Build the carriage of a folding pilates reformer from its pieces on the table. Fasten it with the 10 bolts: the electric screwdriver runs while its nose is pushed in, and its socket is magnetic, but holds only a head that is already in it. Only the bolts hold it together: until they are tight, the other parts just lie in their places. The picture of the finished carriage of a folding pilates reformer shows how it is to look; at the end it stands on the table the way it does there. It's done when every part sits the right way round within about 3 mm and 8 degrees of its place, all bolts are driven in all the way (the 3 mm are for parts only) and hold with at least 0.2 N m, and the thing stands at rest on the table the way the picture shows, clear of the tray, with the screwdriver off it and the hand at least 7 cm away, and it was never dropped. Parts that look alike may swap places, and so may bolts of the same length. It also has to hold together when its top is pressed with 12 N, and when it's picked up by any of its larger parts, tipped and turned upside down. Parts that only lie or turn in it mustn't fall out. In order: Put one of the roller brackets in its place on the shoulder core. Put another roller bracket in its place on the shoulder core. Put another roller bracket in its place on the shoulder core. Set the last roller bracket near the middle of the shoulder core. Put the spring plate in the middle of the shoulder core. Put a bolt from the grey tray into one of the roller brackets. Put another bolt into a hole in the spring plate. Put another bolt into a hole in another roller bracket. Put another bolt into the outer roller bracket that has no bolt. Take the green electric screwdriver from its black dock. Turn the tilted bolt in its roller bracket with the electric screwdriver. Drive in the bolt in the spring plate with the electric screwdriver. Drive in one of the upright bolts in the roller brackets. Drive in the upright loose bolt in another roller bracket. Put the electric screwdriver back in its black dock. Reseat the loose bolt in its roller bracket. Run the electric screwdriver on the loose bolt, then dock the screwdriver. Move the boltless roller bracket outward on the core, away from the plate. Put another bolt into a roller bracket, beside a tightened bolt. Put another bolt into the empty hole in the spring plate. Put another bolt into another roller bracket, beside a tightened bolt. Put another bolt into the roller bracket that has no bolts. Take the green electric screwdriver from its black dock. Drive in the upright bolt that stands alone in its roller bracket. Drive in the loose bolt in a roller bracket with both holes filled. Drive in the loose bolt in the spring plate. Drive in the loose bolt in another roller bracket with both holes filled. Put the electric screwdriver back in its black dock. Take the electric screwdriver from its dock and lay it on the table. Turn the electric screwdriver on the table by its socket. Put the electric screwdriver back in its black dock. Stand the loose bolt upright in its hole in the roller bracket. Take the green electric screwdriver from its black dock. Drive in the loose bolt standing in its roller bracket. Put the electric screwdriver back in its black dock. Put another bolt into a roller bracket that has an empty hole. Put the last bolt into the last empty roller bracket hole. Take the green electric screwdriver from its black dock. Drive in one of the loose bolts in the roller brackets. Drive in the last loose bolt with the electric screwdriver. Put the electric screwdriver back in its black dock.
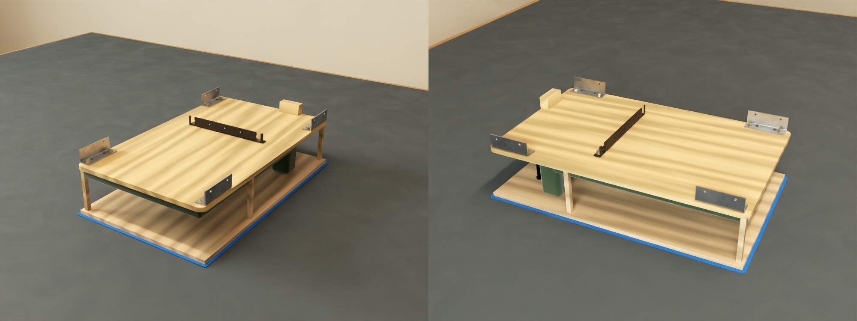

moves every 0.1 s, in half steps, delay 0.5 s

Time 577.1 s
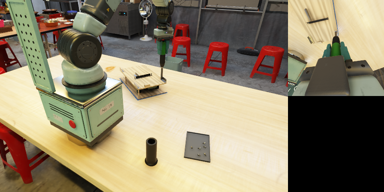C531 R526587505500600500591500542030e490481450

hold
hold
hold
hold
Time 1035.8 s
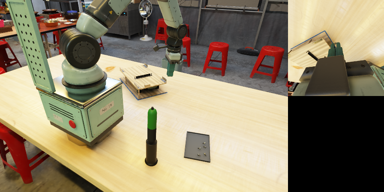C531 R533610482496600502521503402006e500486447

R495528510
R500520503499498498500
R501512502
R500506500500500500500
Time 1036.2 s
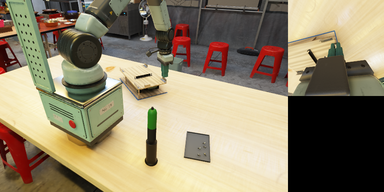C531 R528617493506600503539500408006e496491458

R500502500
hold
hold
hold
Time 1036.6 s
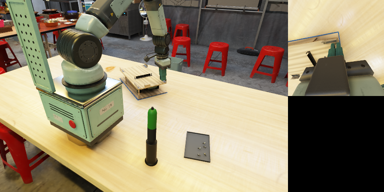C531 R527622495508600503542500409006e496494461

hold
hold
hold
hold
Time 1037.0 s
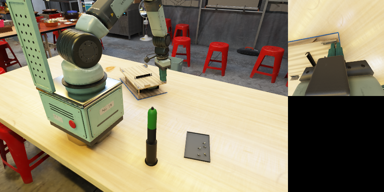C531 R527623495508600504542500409006e496494460

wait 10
R500504500
R500508500
R500510500
R500510500
R500508500
R500510500
hold
R497508500
R496506498
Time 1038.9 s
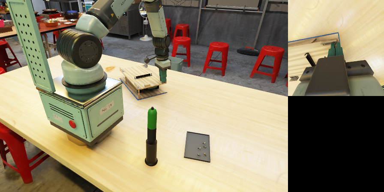C531 R527624495508600504542500409006e497495461

hold
hold
hold
R497502497
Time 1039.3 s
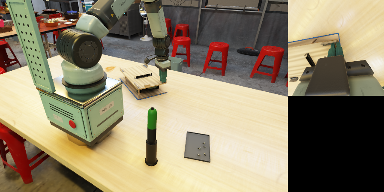C531 R528625495509600504542500409006e497495461

R497504497
R497506497
R497506497
hold
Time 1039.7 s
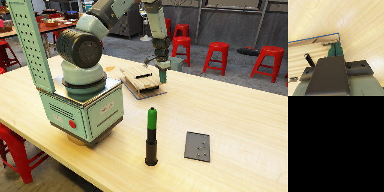C531 R527625495508600504542500409006e497496462

hold
hold
hold
Re492502509
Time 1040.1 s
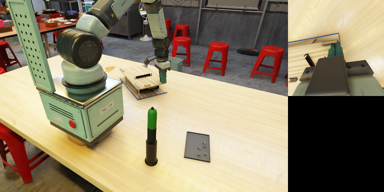C531 R527626495508600504542500409006e497496462

hold
hold
hold
hold
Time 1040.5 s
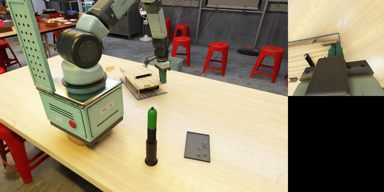C531 R527626495509600504542500409006e497496462

hold
hold
hold
hold
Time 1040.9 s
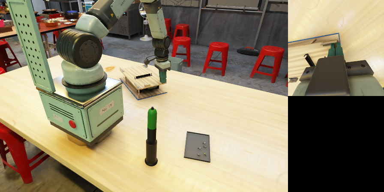C531 R527626495509600504542500409006e496496463

hold
hold
hold
hold
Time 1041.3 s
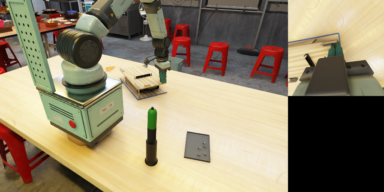C531 R527626495509600504542500409006e496496463

hold
R497506497
hold
hold
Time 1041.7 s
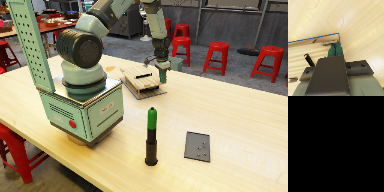C531 R527626495509600504542500409006e496496463

hold
hold
hold
hold
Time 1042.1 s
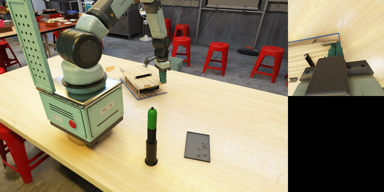C531 R527626495509600504542500409006e496496463

hold
hold
hold
hold
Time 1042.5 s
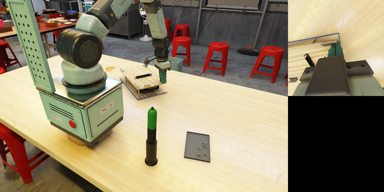C531 R527626495509600504542500409006e496496463

hold
hold
hold
hold
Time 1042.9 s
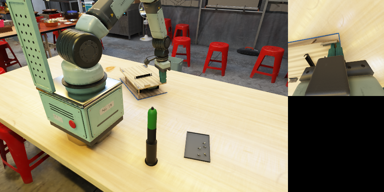C531 R527626495509600504542500409006e496496463

hold
hold
hold
hold
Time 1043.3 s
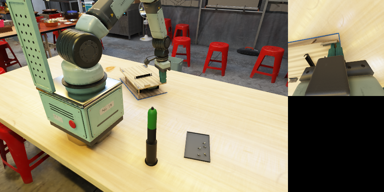C531 R527626495509600504542500409006e496496463

hold
R497504500
R498504501
R498506501
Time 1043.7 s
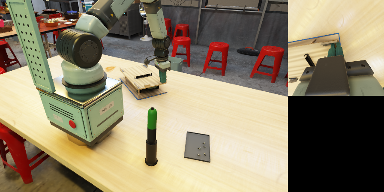C531 R527626495509600504542500409006e496496463

R499506498
hold
R499504498
R500504500
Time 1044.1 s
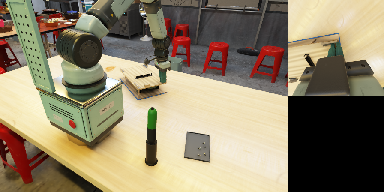C531 R527626495508600504542500409006e496496463

hold
hold
R499506498
hold
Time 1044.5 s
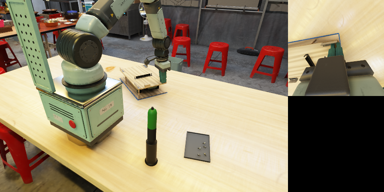C531 R527626495509600504542500409006e496496463

R499504498
hold
hold
hold
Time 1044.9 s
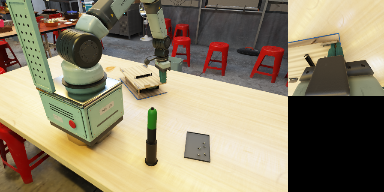C531 R527626495508600504542500409006e496496463

hold
hold
hold
hold
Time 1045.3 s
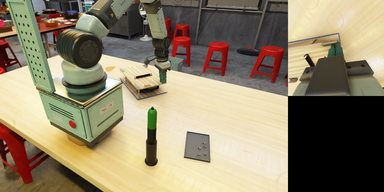C531 R527626495508600504542500409006e496496463

hold
Re489504515
hold
hold
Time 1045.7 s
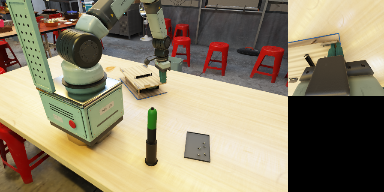C531 R527626495508600504542500409006e496496463

hold
hold
hold
hold
hold
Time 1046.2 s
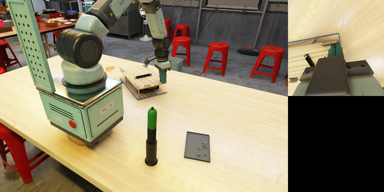C531 R527626495508600504542500409006e494496465

hold
hold
hold
hold
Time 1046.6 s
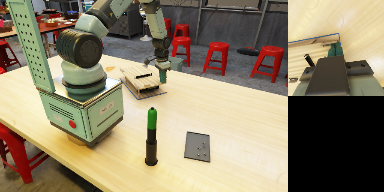C531 R527626495508600504542500409006e494496465

hold
R498504501
R498504501498500501514
R498504501500500500506
hold
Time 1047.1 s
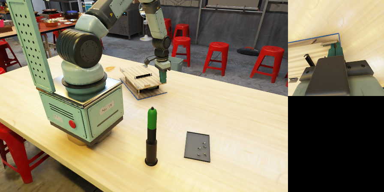C531 R527626495508600504542500409006e494496465

hold
hold
hold
R500498500500500500504
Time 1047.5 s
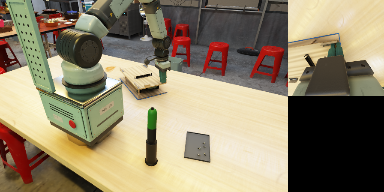C531 R527626495508600503542500409017e494497465

R500496500
R497490500500500500518
R496482498
R497478497
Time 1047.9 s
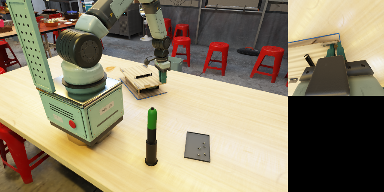C531 R527626495508600504542500409012e494497465

R499478496
R500484497
hold
hold
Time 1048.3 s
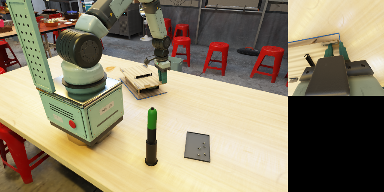C531 R527625495508600504542500409034e493495464

hold
hold
hold
hold
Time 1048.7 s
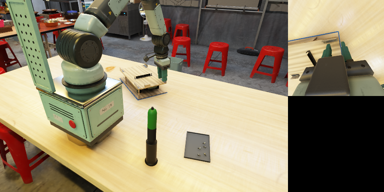C531 R527621495508600504542500409034e492492463

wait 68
R499496498
R499490498500500500493
R501478492497498500500
R504468480494496502500
R505454466490492504500
R508440451486488505500
R510432435480484504500
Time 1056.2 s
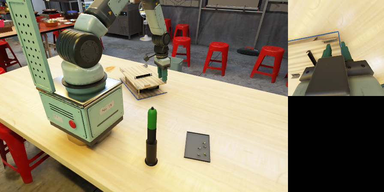C531 R527620495508600504542500409034e492492462

R515434420476482505500
R517444413473480508500
R518452408471478509500
R518458402470476511500
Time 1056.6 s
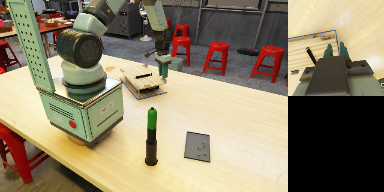C531 R527613490507600499546496411027e489486457

R518462399470478511500
R518466399470478511500
R517470400471478509500
R515476399471476512500
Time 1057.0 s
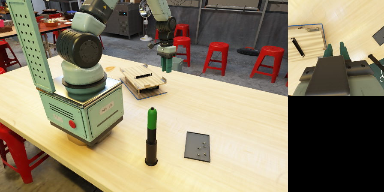C531 R530600473503598483558484420027e487479450

R517482400471476512500
R517486400471476512500
R515490405472478511500
R518494408474478512500
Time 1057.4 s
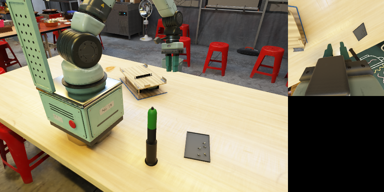C531 R534592452501593463572473436027e487476446

R519498412474478512500
R521502415474476512500
R522508419474476512500
R524514418473476515500
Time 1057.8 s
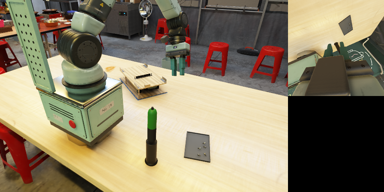C531 R538588431501583445584469455027e489477444

R525520422475476514500
R524530424475474514500
R520538429476474513500
R519550430476474513500
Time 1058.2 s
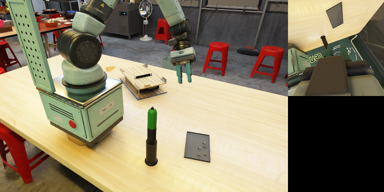C531 R542588413504572431592470475027e494480444

R521558436478474511500e549578532
R522568441479474513500
R525578444481476511500
R525586452482476510500
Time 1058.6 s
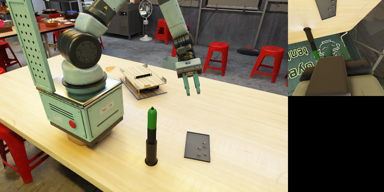C531 R547593397511559420598478497027e502489448

R521588460484478509500
R515590468488480508500
R513588475491484505500
R510576481493488504500
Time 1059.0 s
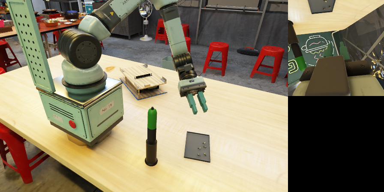C531 R552605383521547414598489518027e512507455

R506556489497494503500
R503538495498496501500
R499522498
R497512500
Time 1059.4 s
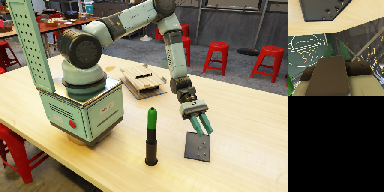C531 R556623375531539413594498533027e518532460

hold
hold
hold
hold
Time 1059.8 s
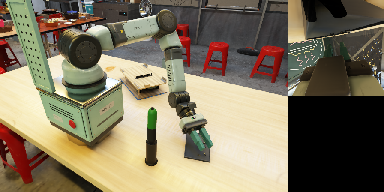C531 R557634372534537414593500537027e520542460

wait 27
R500500500500500500484
R500502500
R503506500
R503512500
R504514499
R503514497
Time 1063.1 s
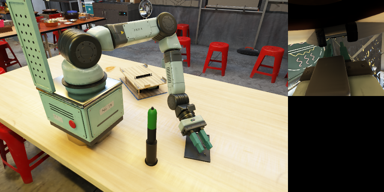C531 R557635372534537414593500537027e520543460

R503514497
R500510500
R500508500
hold
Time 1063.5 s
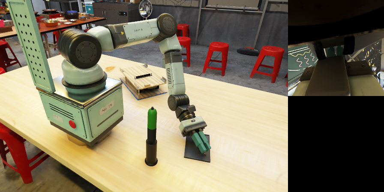C531 R558637372534537414593500537011e520545460

hold
hold
R501500502501500502489
hold
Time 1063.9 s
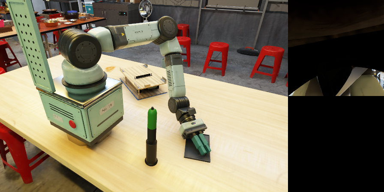C531 R558639372534537414593500537011e521547459

R500500500500500500500
hold
hold
hold
hold
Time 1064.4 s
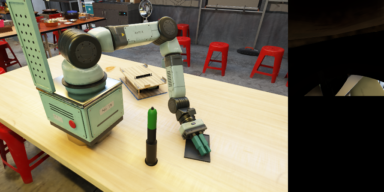C531 R558639372534538414593500537009e521546459

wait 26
R500498500
R498492501
R498484501
R500476503
R499466511503502500500
R494454527507502502500
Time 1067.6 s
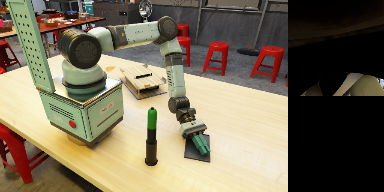C531 R558639372534538414593500537006e521546459

R488446545511504501500
R485446561514506504500
R485452574517506504500
R488456580520506504500
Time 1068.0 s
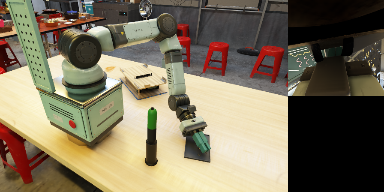C531 R558635373534538414593500537006e520541460

R487464588521506506500
R478468596522506507500
R473470600524504506500
R476470600525504507500
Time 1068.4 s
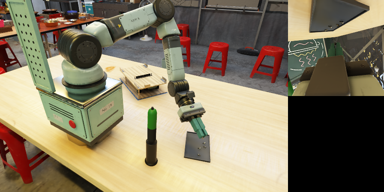C531 R555624385530547417594499534006e515523461

R478472599524504509500
R473476603524502509500
R473482609526502509500
R476488609526502509500
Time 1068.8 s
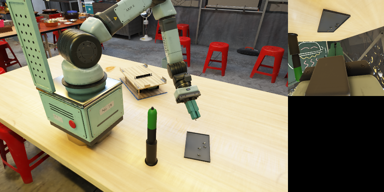C531 R550617404526561425595497530006e508505458

R477492608526500509500e491476481
R474496605526498509500
R472496604526498509500
R469496607525498510500
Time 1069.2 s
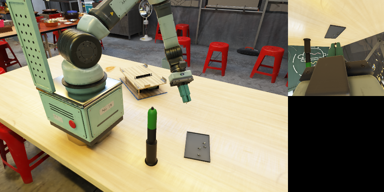C531 R545612426520575437596498528006e502493453

R467494608525498510500
R469496604525496510500
R466500604526496509500
R465506600526496509500
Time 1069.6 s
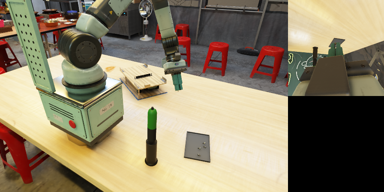C531 R539610448516586452596499529006e499489451

R462508599525494510500
R461506601526494512500
R461506601526494509500
R458510598526492509500
